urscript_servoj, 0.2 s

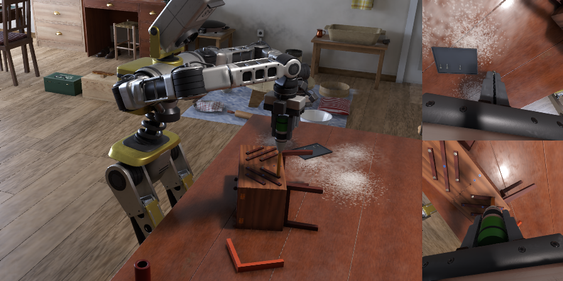R joints 112 18 -100 75 -69 93 -35, 498 -69 297, 0 0 -100, 100 0 0, 37. L joints 84 74 -85 112 -92 90 -3, 390 346 161, 0 0 -100, -64 -77 0, 2. Torso joints 384. Base. Camera 987 -1352 885, -45 79 -41, 86 50 2
servoj([1.9575, 0.3146, -1.7449, 1.3024, -1.2011, 1.6180, -0.6092]) # right
rq_move(170) # right
servoj([1.4692, 1.2971, -1.4796, 1.9494, -1.6057, 1.5754, -0.0461]) # left
rq_move(251) # left
set_torso([0.384])
set_base([0.000, 0.000, 0.0000])

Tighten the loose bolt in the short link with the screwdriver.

servoj([1.9527, 0.3115, -1.7498, 1.3017, -1.2034, 1.6179, -0.6082]) # right
rq_move(255) # right
servoj([1.4755, 1.2913, -1.4555, 1.9533, -1.5770, 1.5711, -0.2996]) # left
rq_move(254) # left
